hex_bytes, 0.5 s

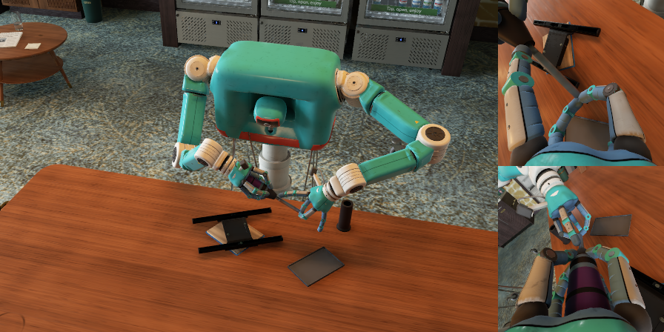R 63 980 1237, 84 47 -27, -51 86 -10, 24, tips 0 -16 122, 18 0 122, 0 21 122, -18 0 122. L 168 1044 1207, -62 76 17, 26 0 96, 0, tips 0 5 111, 85 0 117, 0 -6 111, -84 0 117. Base. Camera 1156, 0 58 81, 100 -1 0

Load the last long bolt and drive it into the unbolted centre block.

7FC805825800800800EEB800800800800800800800800800800800800800800800800800800FEF800800800800800800800800800800800800800800800
